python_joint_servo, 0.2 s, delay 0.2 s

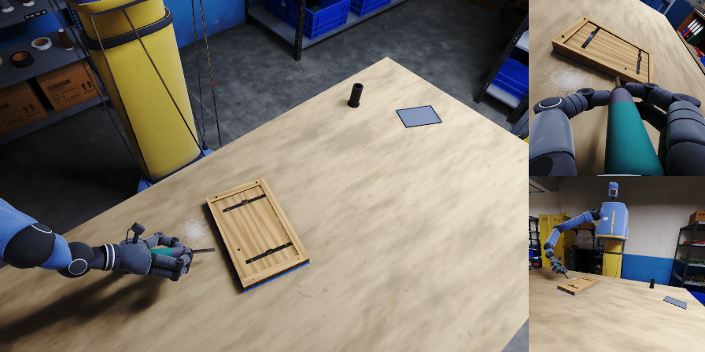R joints 35 59 -72 89 -26 24 101, 680 -269 86, 22 81 -54, 94 -4 33, 16, tips 0 -20 157, 15 19 159, -15 19 158. Torso joints 947. Base. Camera 1115 -348 954, -47 37 -80, 61 79 1
arm.servo_j([0.617, 1.024, -1.265, 1.555, -0.455, 0.411, 1.755])
arm.gripper.move(0.016)
arm.move_thumb(0.000, -0.020, 0.157)
arm.move_index(0.015, 0.019, 0.159)
arm.move_middle(-0.015, 0.019, 0.158)
torso.move(0.947)
base.move(0.000, 0.000, 0.000)

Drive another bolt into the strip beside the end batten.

arm.servo_j([0.607, 0.989, -1.288, 1.485, -0.425, 0.460, 1.621])
arm.gripper.move(0.002)
arm.move_thumb(0.000, -0.007, 0.149)
arm.move_index(0.015, 0.009, 0.155)
arm.move_middle(-0.015, 0.007, 0.152)
